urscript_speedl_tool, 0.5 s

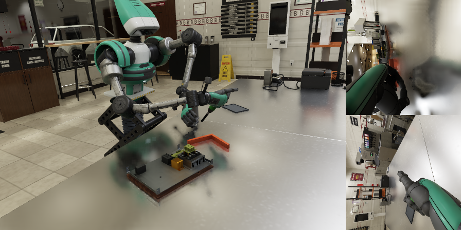R 228 287 1174, 35 -20 92, 83 51 -21, 0, tips 65 95 80, 22 42 74, 5 40 73, -11 38 72, -29 45 75. L 92 475 1182, 61 70 -37, 52 0 85, 0, tips 18 -39 106, 20 -51 108, 7 -44 65, -10 -42 58, -21 -41 53. Base. Camera 484, -2 32 95, 100 6 0

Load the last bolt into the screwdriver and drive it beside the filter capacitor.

speedl(in_tool([-0.040, 0.008, 0.080, 0.00, 0.00, 0.00]), a=5) # right
rq_move(255) # right
set_thumb([0.000, 0.000, 0.000]) # right
set_index([0.000, 0.000, 0.000]) # right
set_middle([0.000, 0.000, 0.000]) # right
set_ring([0.000, 0.000, 0.000]) # right
set_little([0.000, 0.000, 0.000]) # right
speedl(in_tool([0.007, 0.000, 0.007, -0.01, -0.07, 0.01]), a=5) # left
rq_move(255) # left
set_thumb([0.000, 0.000, 0.000]) # left
set_index([0.000, 0.000, 0.000]) # left
set_middle([0.000, 0.000, 0.000]) # left
set_ring([0.000, 0.000, 0.000]) # left
set_little([0.000, 0.000, 0.000]) # left
set_base([0.000, 0.000, 0.000])
